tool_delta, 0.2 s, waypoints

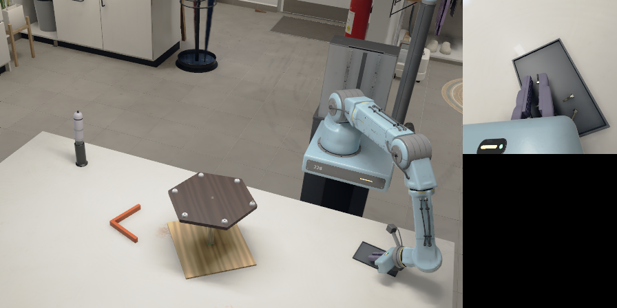R 549 1245 1297, -57 57 59, 72 0 69, 12. Base. Camera 1266, 3 56 83, 100 -6 0

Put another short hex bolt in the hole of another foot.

R499500501
